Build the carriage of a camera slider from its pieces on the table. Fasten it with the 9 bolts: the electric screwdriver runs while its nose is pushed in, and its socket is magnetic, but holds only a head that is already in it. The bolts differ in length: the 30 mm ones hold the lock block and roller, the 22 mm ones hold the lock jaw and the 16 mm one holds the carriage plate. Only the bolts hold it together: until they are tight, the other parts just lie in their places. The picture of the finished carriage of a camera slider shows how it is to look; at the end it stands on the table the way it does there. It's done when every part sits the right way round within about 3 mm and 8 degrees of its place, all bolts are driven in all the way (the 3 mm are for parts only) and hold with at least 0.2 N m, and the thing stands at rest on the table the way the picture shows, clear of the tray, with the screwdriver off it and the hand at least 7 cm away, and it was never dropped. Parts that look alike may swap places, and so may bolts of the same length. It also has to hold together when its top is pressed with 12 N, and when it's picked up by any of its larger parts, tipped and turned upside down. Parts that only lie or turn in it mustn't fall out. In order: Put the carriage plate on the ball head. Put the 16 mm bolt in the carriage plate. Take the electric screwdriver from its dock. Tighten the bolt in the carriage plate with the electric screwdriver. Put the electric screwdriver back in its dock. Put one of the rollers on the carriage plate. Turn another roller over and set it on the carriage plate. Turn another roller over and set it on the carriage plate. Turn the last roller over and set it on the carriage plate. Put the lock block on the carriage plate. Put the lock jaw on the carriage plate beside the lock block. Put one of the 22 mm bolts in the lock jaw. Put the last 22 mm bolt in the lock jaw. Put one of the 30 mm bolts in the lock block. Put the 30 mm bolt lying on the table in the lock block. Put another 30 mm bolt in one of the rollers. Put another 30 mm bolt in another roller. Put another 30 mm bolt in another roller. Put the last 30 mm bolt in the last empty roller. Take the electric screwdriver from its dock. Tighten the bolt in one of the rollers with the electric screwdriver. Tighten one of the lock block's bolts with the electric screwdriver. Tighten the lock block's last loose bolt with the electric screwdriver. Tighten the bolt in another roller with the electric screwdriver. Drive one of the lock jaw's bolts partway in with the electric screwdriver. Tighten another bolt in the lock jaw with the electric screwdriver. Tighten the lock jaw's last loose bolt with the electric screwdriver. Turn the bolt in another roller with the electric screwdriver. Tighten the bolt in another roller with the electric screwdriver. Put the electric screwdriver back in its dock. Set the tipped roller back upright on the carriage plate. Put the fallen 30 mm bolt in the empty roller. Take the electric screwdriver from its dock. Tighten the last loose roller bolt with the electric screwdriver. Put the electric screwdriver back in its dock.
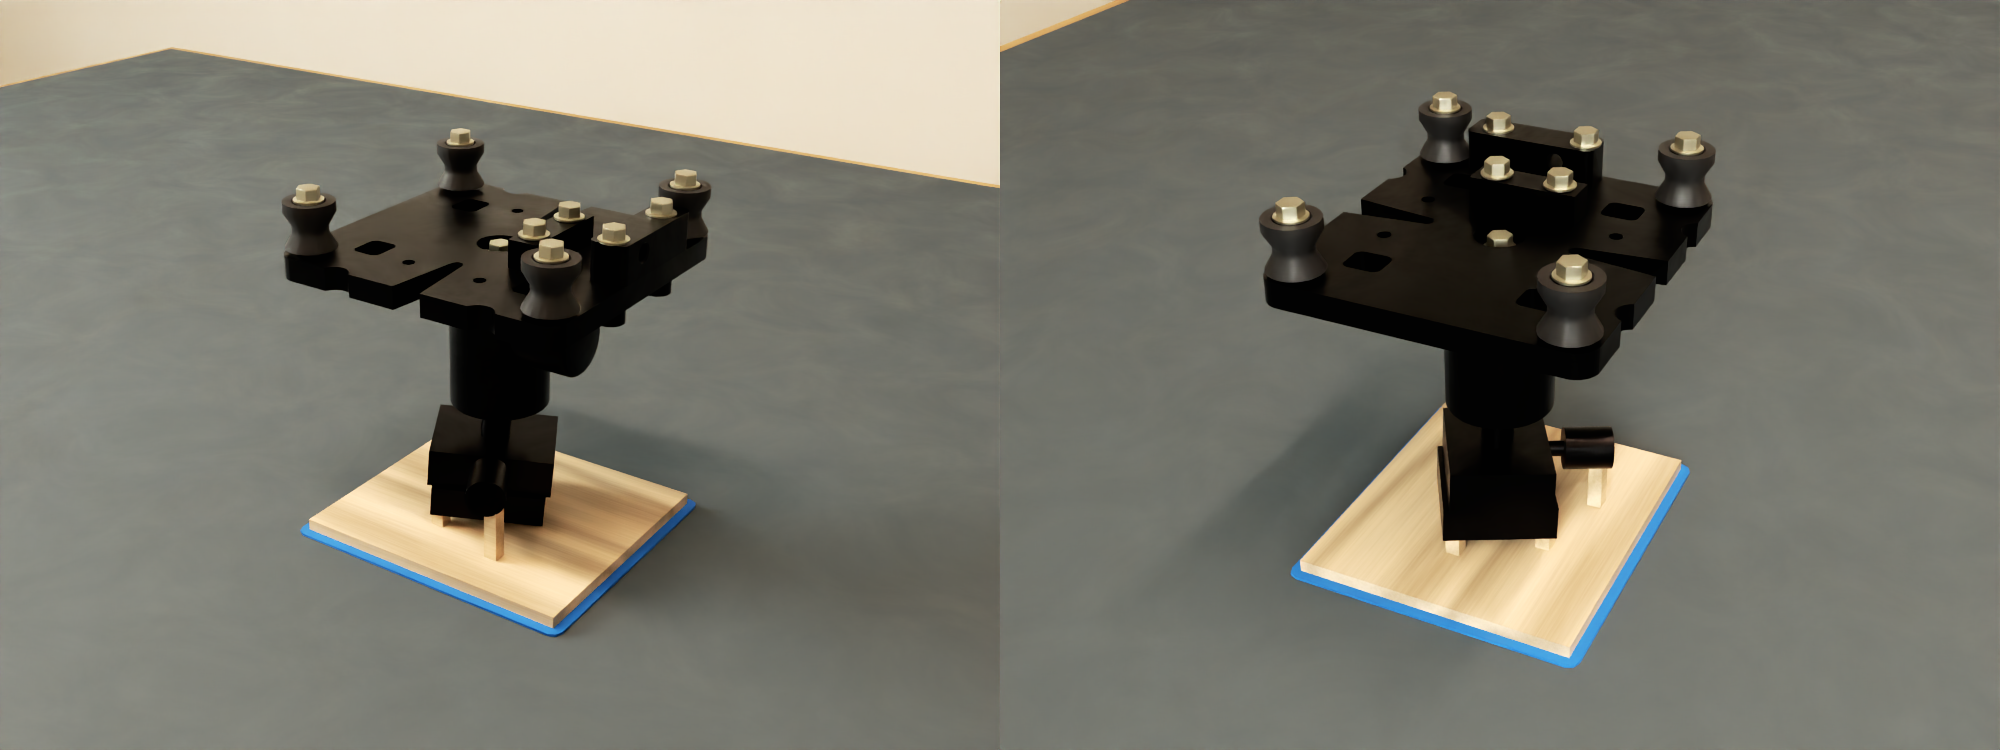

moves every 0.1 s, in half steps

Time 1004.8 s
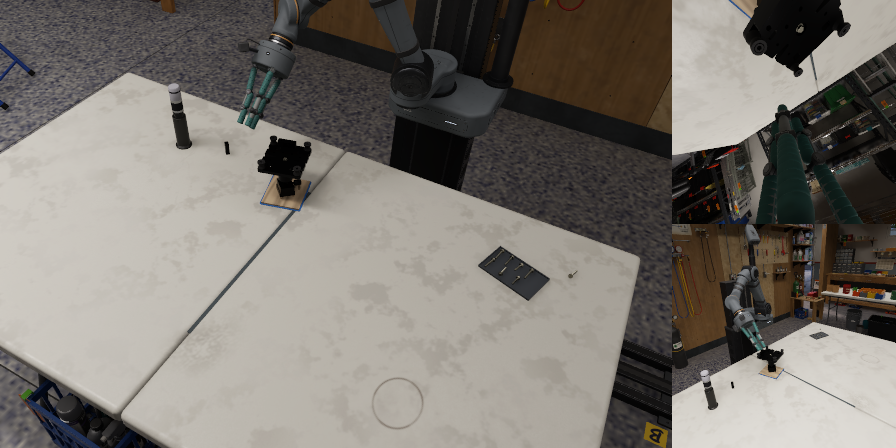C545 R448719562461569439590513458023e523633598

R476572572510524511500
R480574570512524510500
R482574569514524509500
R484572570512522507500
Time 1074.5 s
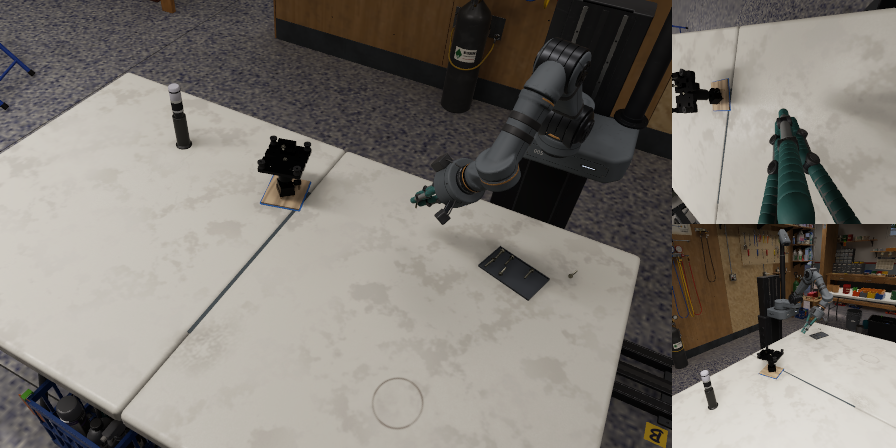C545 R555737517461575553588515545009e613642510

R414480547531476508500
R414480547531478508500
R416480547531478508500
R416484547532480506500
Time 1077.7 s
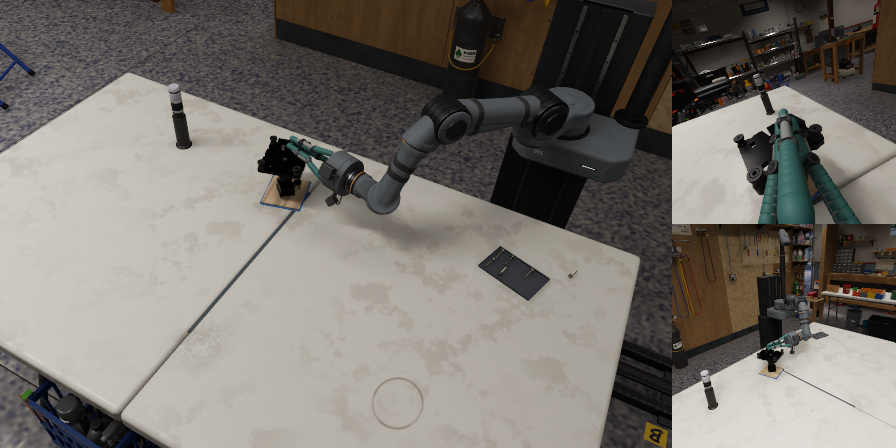C545 R478732558425499566560455566009e565685524

R500504500501500498500
R498506499502500497500
R498506499
hold
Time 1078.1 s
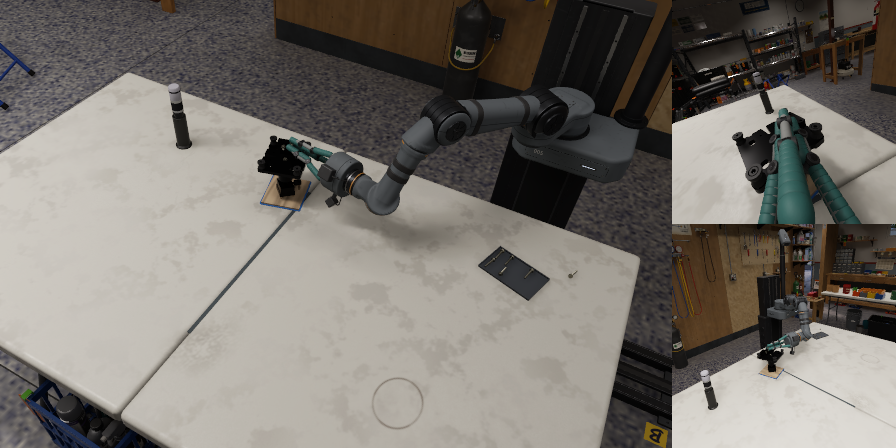C545 R478733558425499566559453566009e565686524

R501502498
R501502498
R500504500
R500504500
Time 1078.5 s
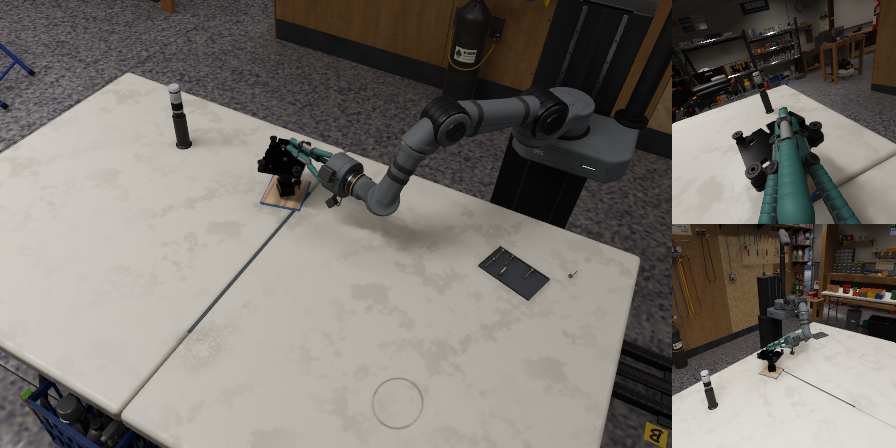C545 R478733558425499566559453566009e565686524

hold
hold
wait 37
R500502500
R500500500
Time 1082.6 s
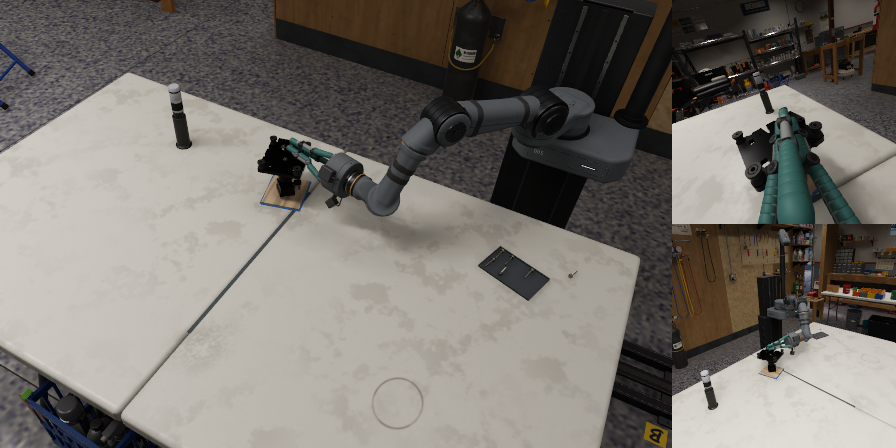C545 R478733558425499566559453566009e565686524

R500498500
R502498501
R501500503
R499502502
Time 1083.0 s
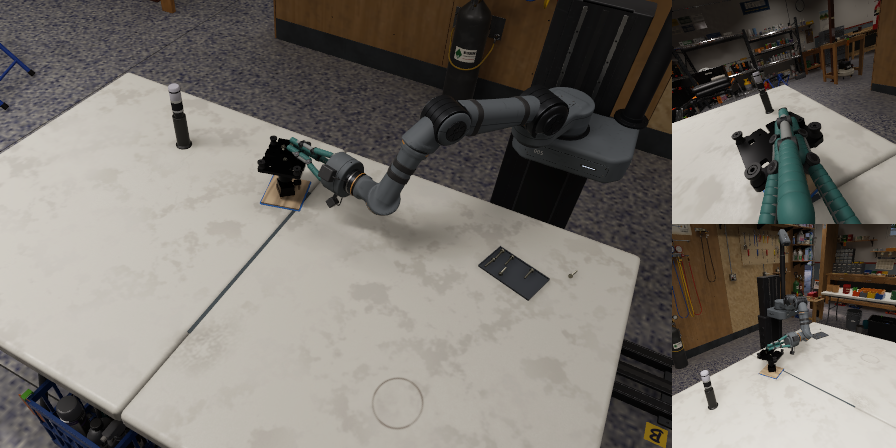C545 R478733558425499566559453566009e565686524

hold
R500502500
R501504498
hold
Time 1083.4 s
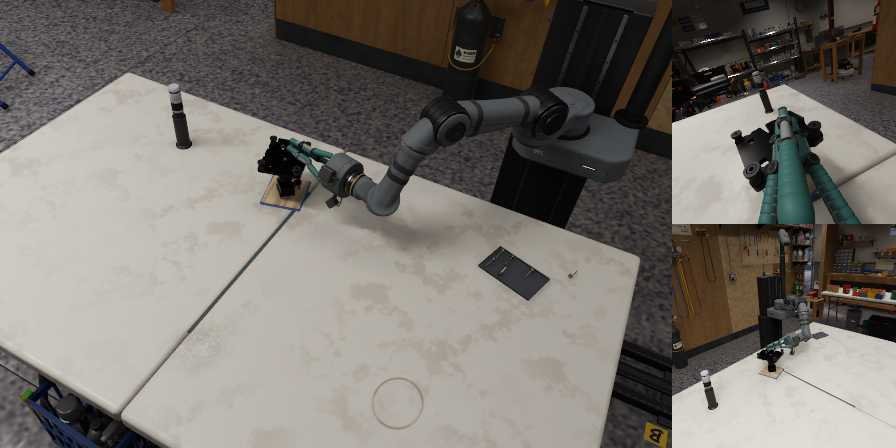C545 R478734558425499566559453566009e565686524

R500502500
R500502500
R500504500
hold
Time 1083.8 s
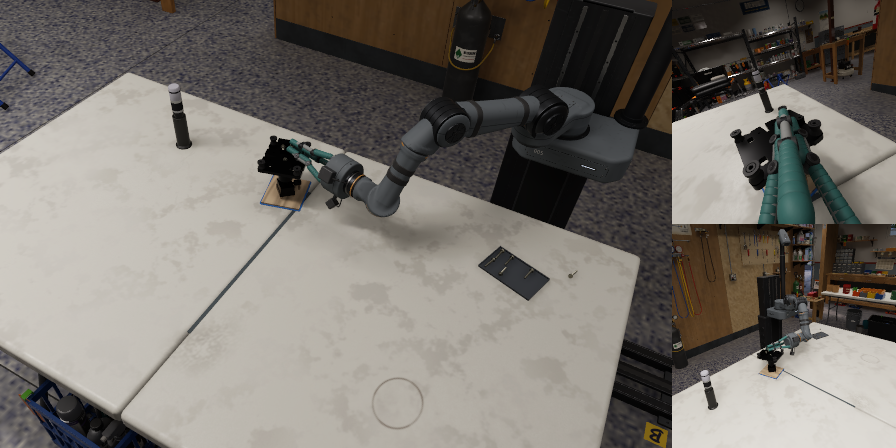C545 R478734558425499566559453566009e565687524

R500502500
R499502502
R499504502
R500504500
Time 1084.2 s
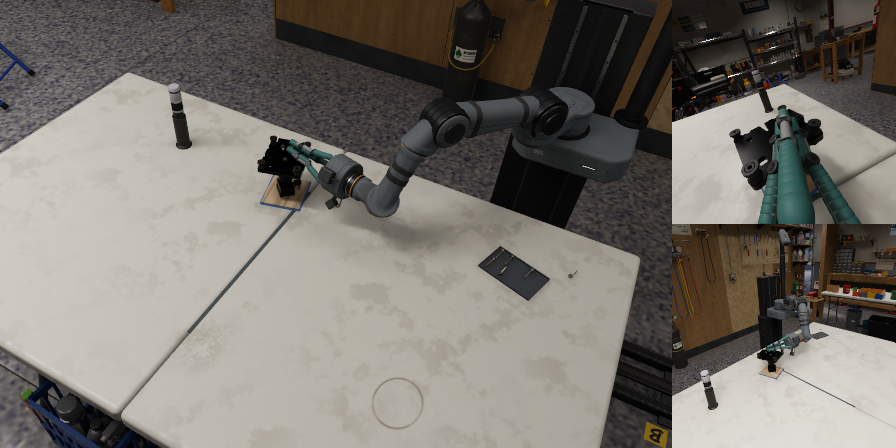C545 R478735558425499566559453566009e564687524

hold
R501502498
R501504498
hold
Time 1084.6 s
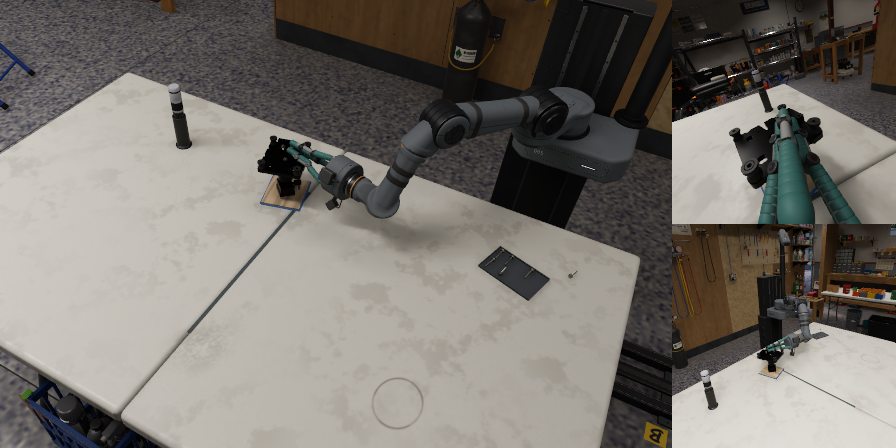C545 R478735558425499566559453566009e564688523

R500504500
hold
hold
hold
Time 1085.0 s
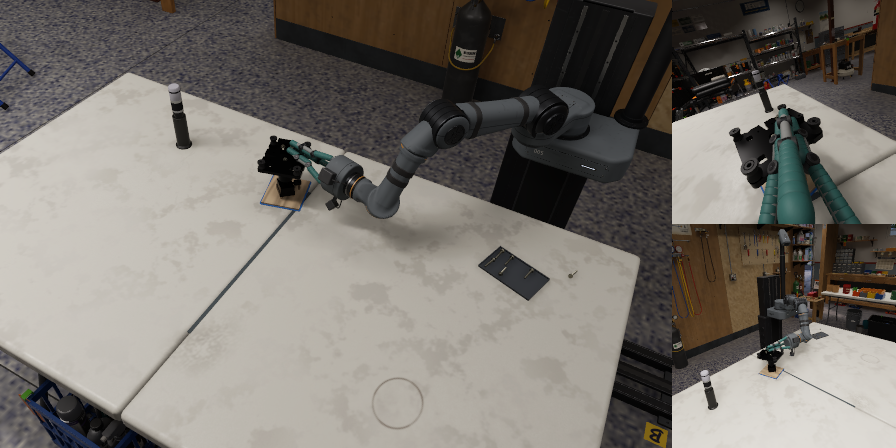C545 R478735558425499566559453566009e564688524

hold
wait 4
Re492494505
hold
hold
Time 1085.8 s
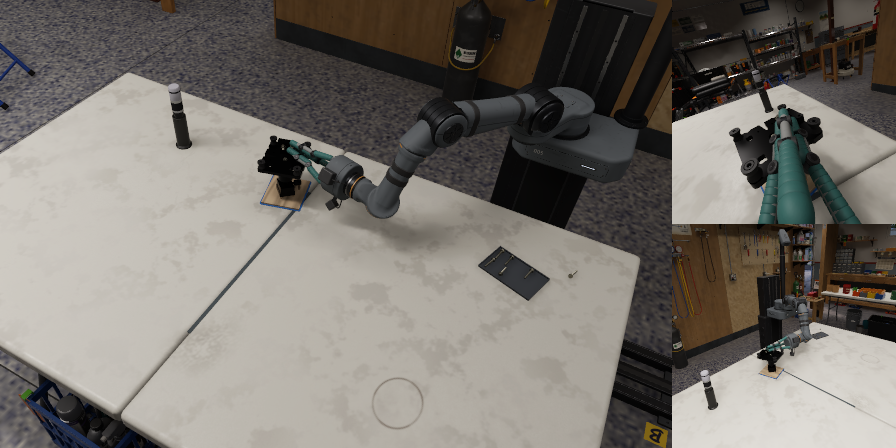C545 R478735558425499566559453566009e563687524

hold
hold
hold
hold
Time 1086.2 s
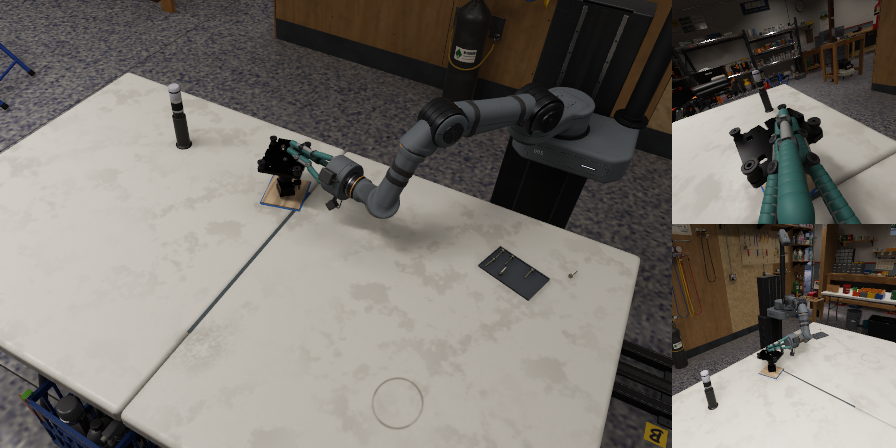C545 R478735558425499566559453566009e563687524

hold
hold
hold
hold
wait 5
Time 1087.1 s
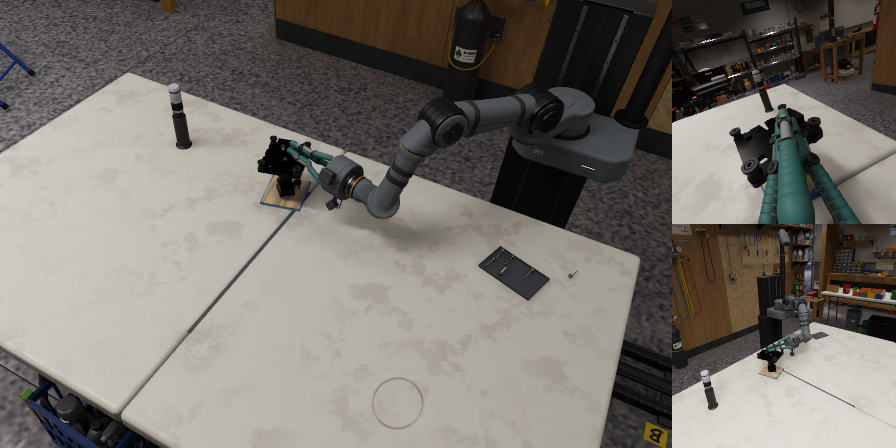C545 R478735558425499566559453566009e563687524

hold
R499502502501500498515
R499502502501500498509
hold
hold
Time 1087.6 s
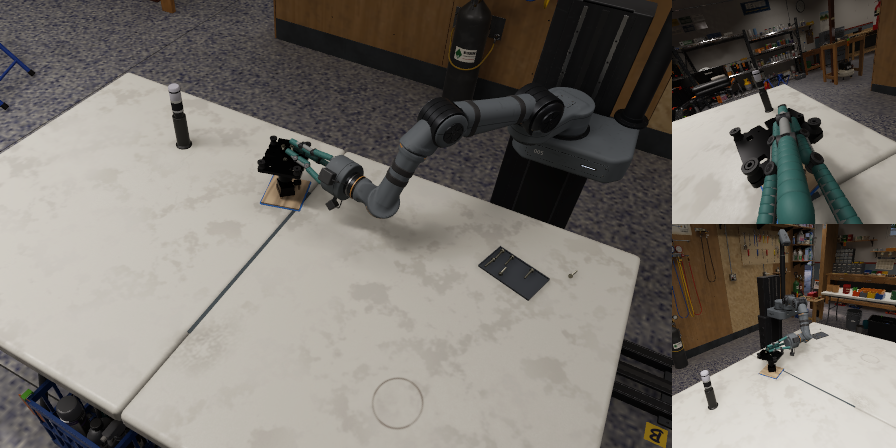C545 R478735558425499566559453566017e563687524

hold
hold
hold
hold
hold
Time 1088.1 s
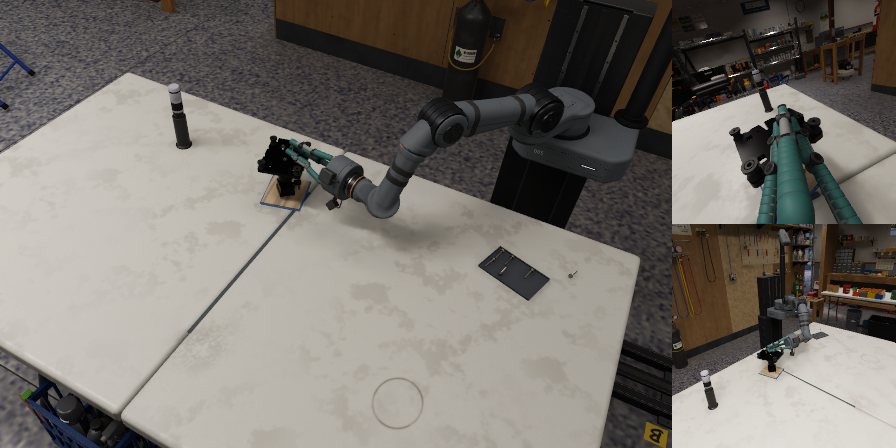C545 R478735558425499566559453566017e563687524

hold
hold
hold
hold
hold
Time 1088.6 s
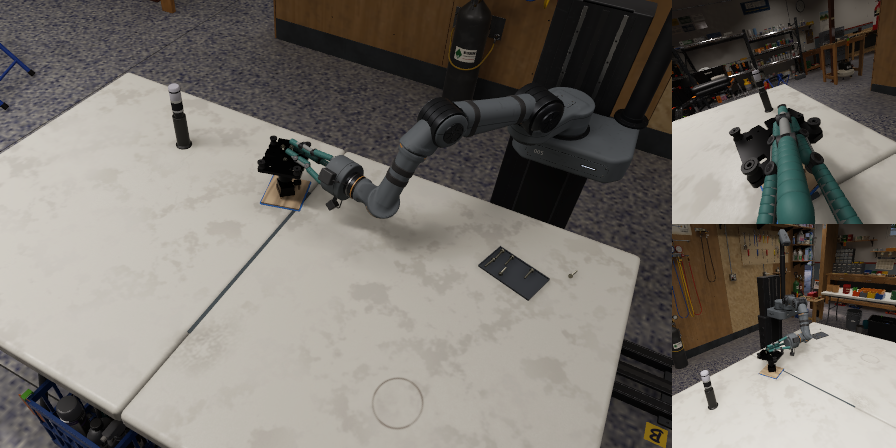C545 R478735558425499566559453566017e563687524

hold
hold
hold
hold
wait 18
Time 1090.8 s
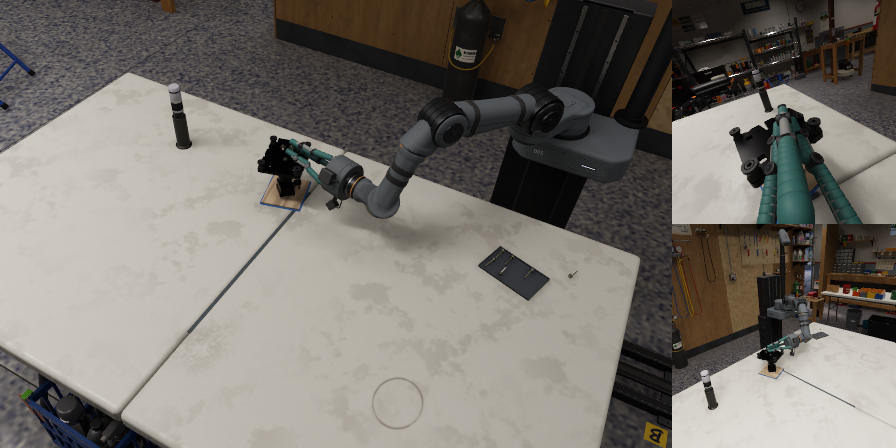C545 R478735558425499566559453566017e563687524

hold
hold
hold
hold
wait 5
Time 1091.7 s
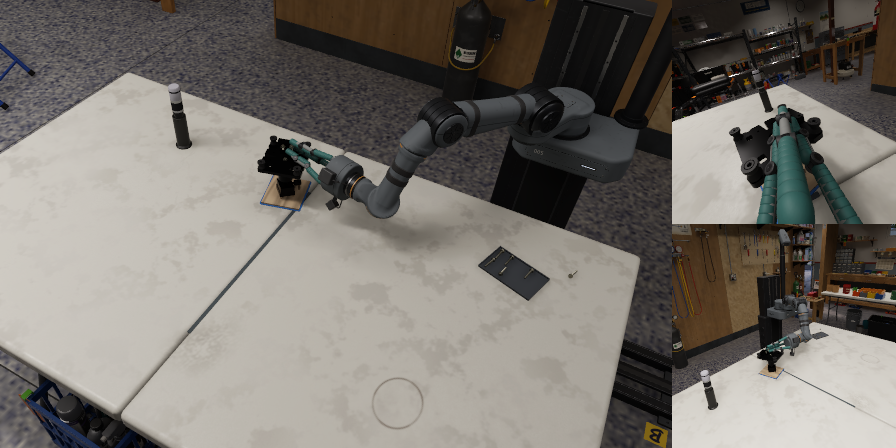C545 R478735558425499566559453566017e563687524

hold
hold
hold
hold
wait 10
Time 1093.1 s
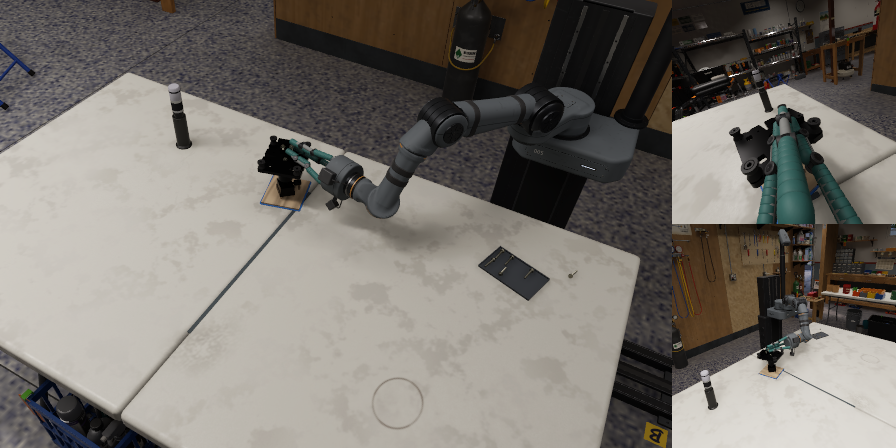C545 R478735558425499566559453566017e563687524

hold
hold
hold
hold
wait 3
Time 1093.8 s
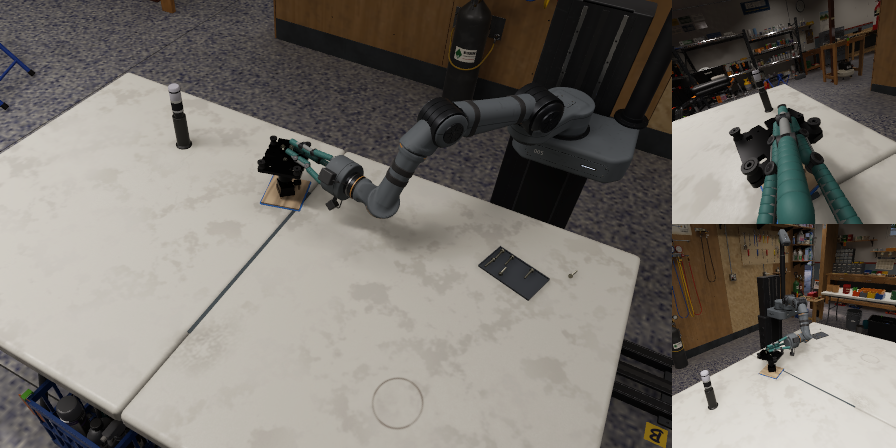C545 R478735558425499566559453566017e563687524

hold
hold
hold
hold
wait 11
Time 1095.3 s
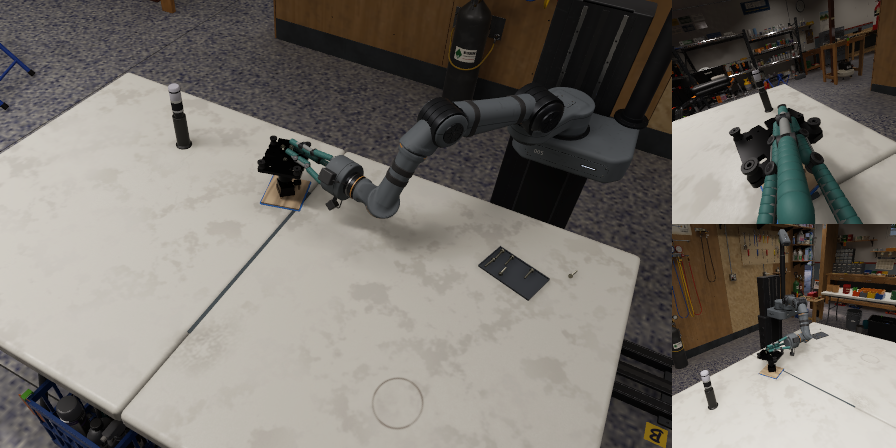C545 R478735558425499566559453566017e563687524

hold
hold
hold
hold
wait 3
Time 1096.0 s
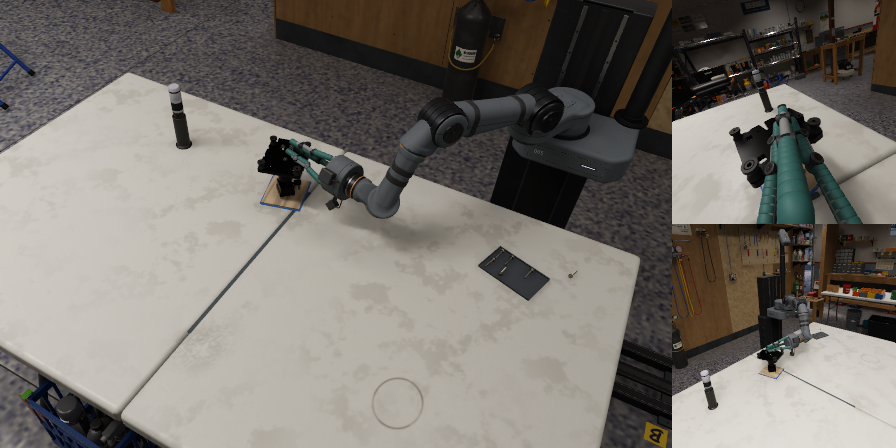C545 R478735558425499566559453566017e563687524

hold
hold
hold
hold
hold
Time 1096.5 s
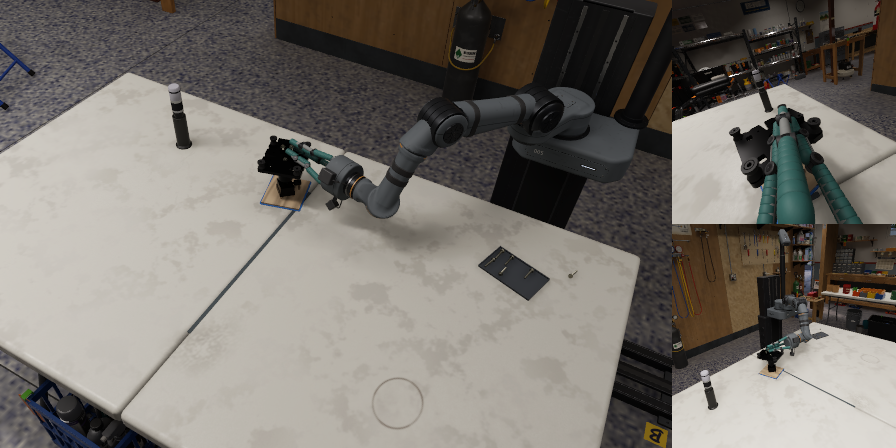C545 R478735558425499566559453566017e563687524

hold
hold
R505498496
R515492488
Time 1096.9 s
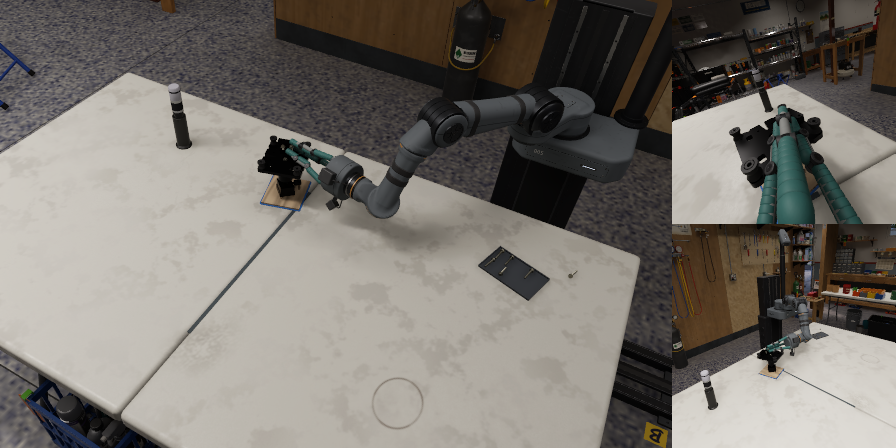C545 R479735558425499566559453566017e563687524

R521474482
R518448486
R511426493
R502412501
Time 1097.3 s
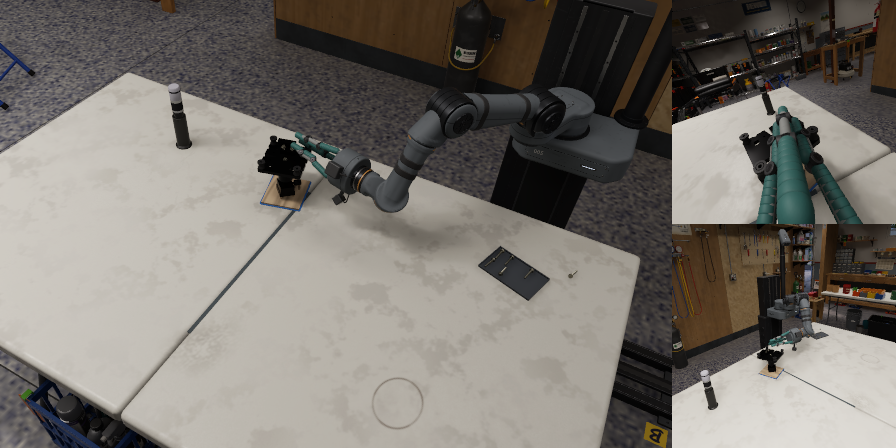C545 R482725555425499566558453566018e567677522

R497406501
R500404500
R501408498
R501416498
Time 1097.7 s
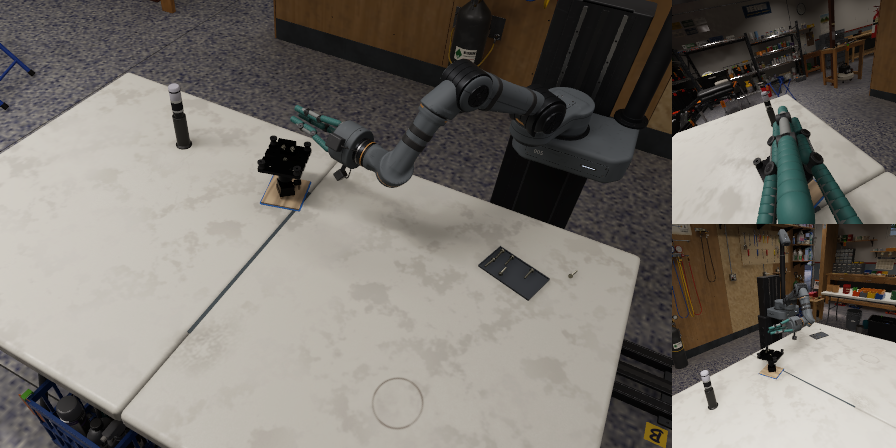C545 R482705555425500566558453566018e573662525

R500432500
R500448500
R500466500
R500484500
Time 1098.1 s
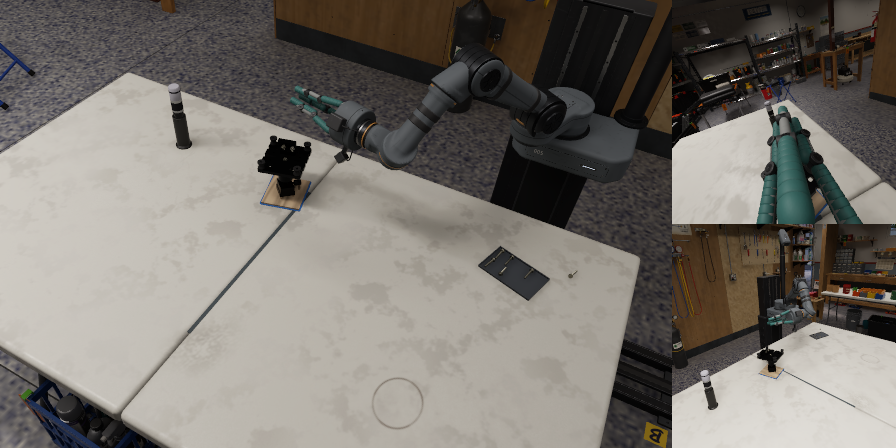C545 R482693555425500566558453566018e577655527

hold
hold
hold
hold
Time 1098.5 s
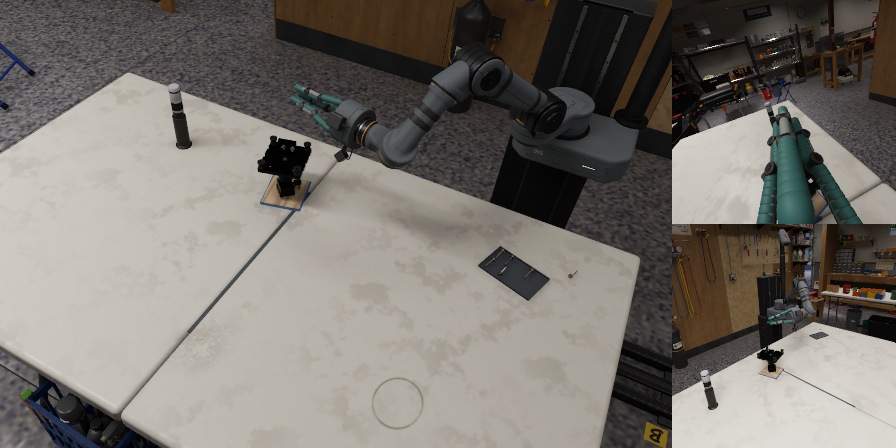C545 R482693555425499566559453566018e577655527

B500497500
B500490500
B500479500
B500469501
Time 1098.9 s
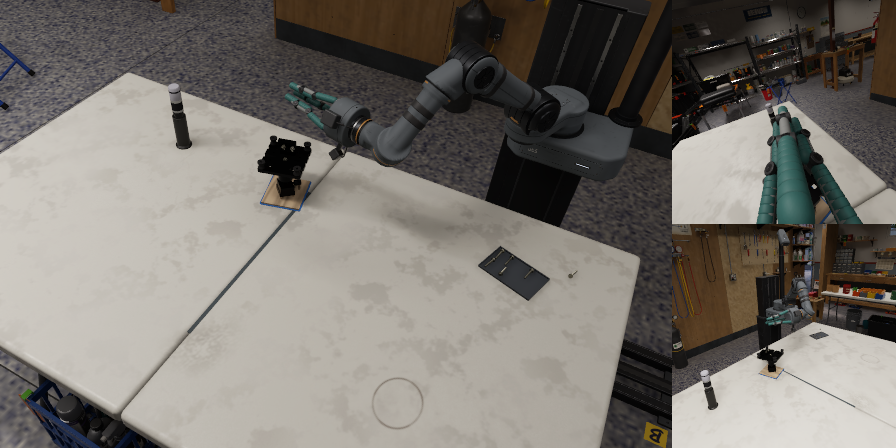C545 R477692557425499566559453566018e573655529

B499459501
B499451501
B499444501
B499439501
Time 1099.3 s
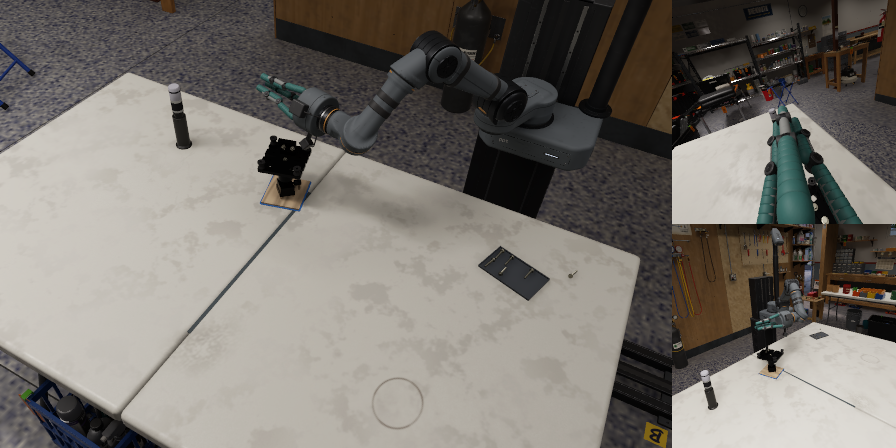C545 R458693567425499566558453566018e556655538

B499435501
B498432501
B498432501
B499433501
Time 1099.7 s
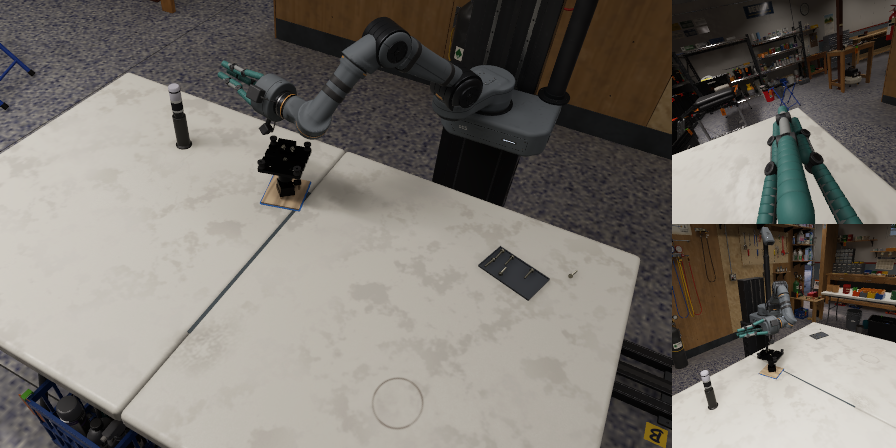C545 R432693581425499566558453566018e530655552

B499435501
B499439501
B499445501
B498452501
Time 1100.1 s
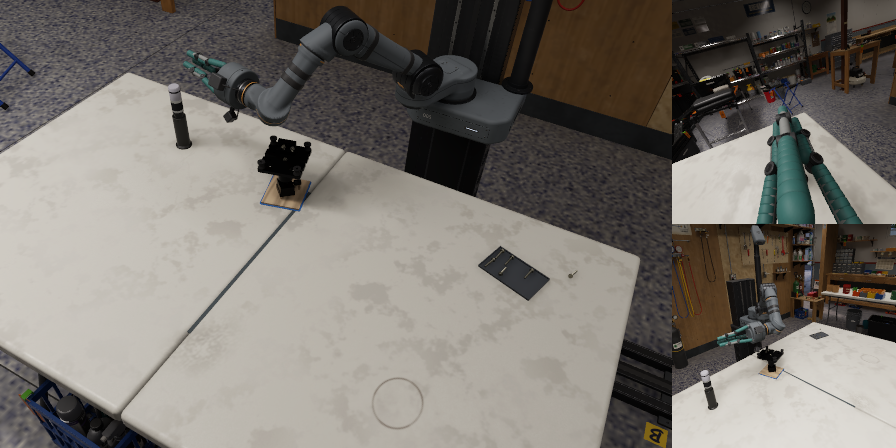C545 R409693592424499566558453566018e507655564

B499460501
B500469500
B499479500
B499489500
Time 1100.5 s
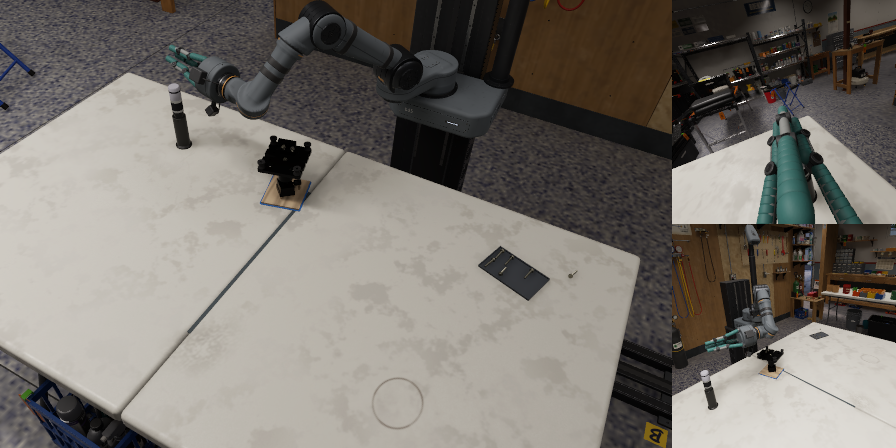C545 R399693597424499565558453566018e495655570

hold
hold
hold
hold
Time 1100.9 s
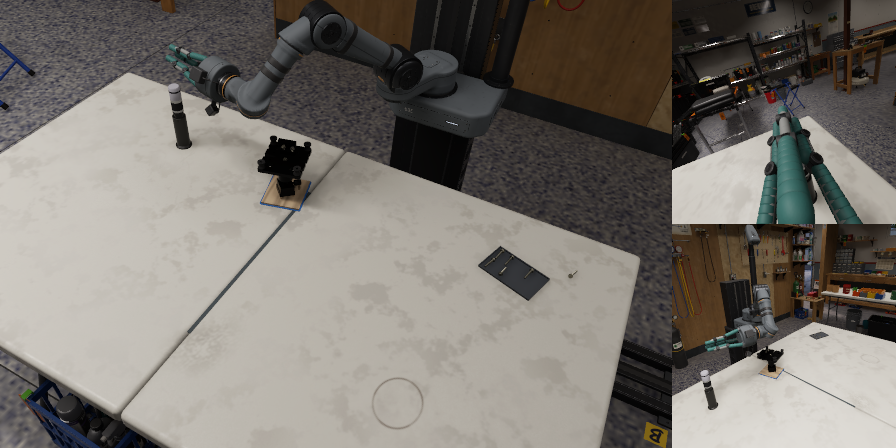C545 R399693597424499565558453566018e494655570

hold
hold
hold
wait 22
R513500494500500496500
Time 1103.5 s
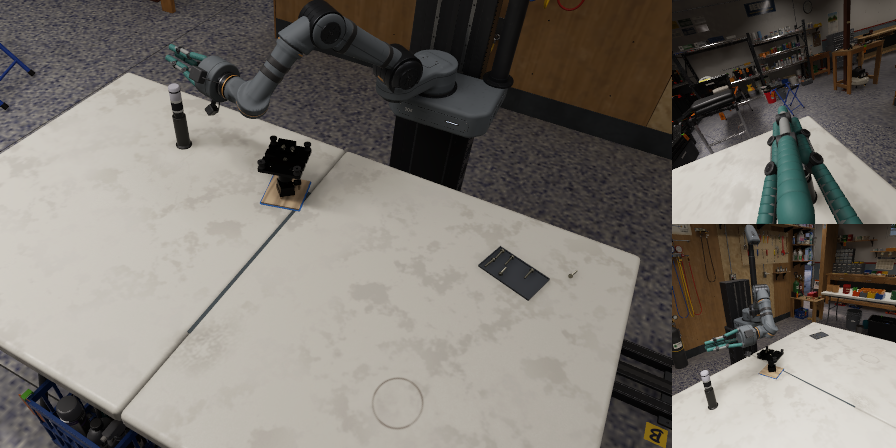C545 R399693597424499565558453566018e494655571

R531502484501498491500
R551502471502498485500
R567504462501498479500
R578504455502498475500
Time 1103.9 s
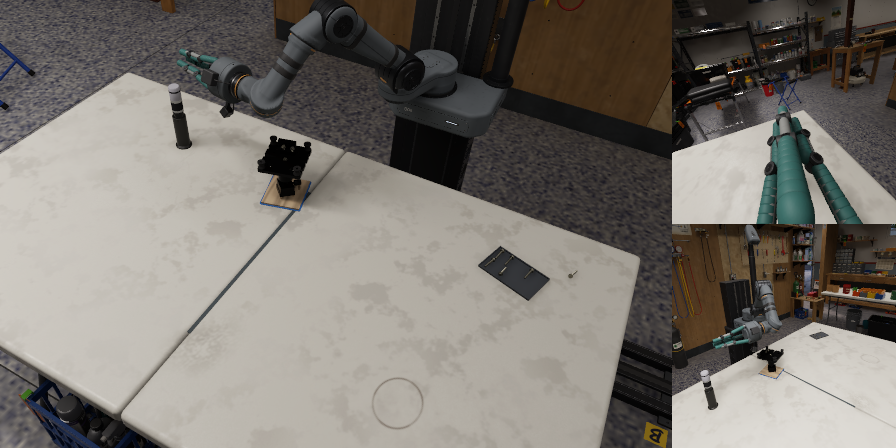C545 R409693592423507564551446567018e502649568

R583504455503498473500
R585504454503498473500
R585508454503498473500
R587508456501498472500
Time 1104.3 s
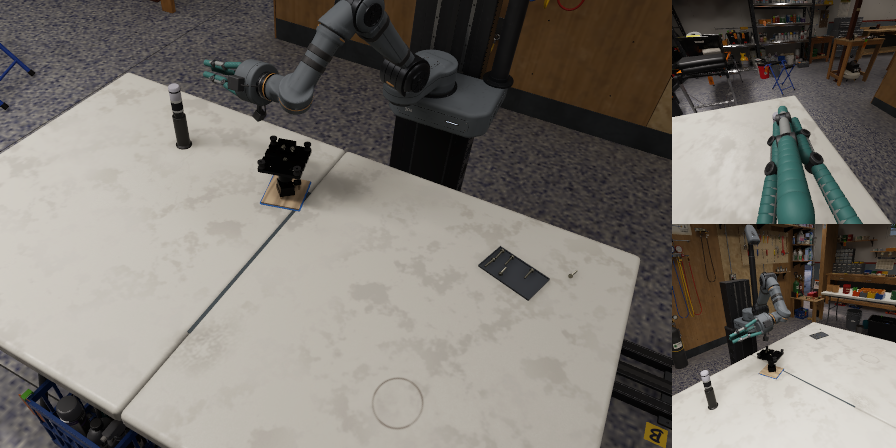C545 R427694582424520562538436567018e516641565

R588510454502498471504
R588512454504496472500
R586514453503496473500
R586514453501494472500
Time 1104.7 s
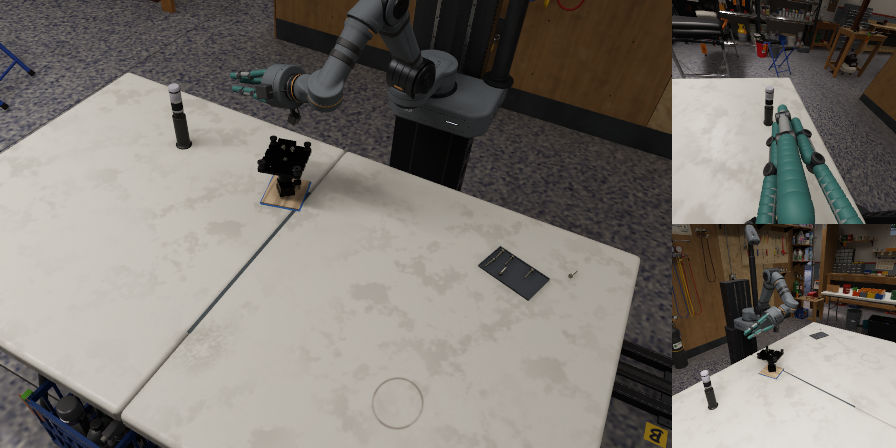C545 R445697572427534560522429567022e530636564

R587514451501494472500
R589516452502494475500
R589518452502492475503
R588518454501492472503
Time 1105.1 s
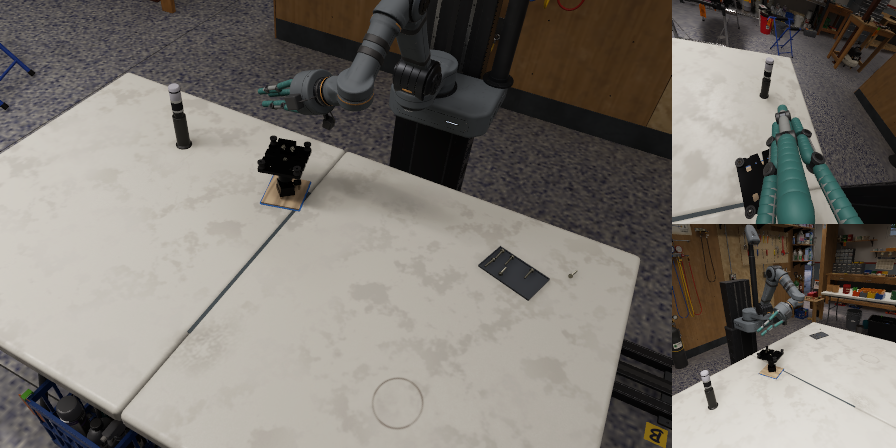C545 R464700562431547556504426567023e541633563

R587514456501492472503
R586516453500492474496
R589522449500490474500
R589524449499488476500
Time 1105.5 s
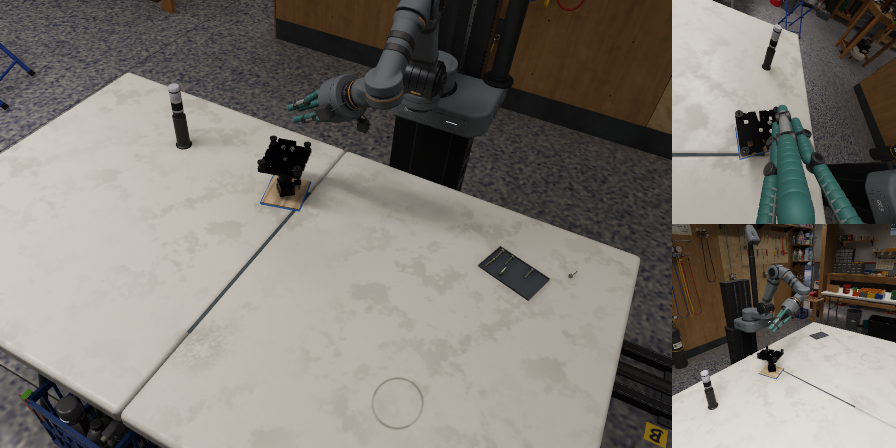C545 R483704552437559551484427566020e550632561

R585526452499488476500
R584526453499488476500
R585526454499488476500
R586526453499488476500
